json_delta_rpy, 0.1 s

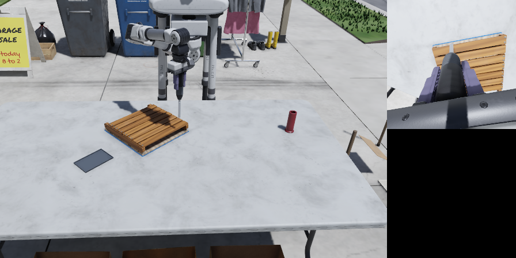R 692 -66 1060, 0 -1 -100, 71 -71 1, 34. Base. Camera 2082 -106 1727, -84 7 -54, 6 100 2

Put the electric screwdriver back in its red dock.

{"arm": {"position": {"x": -3.0, "y": 23.6, "z": 1.7}, "rotation": {"roll": 0.0, "pitch": 0.0, "yaw": -3.6}, "grip": 0.19}}
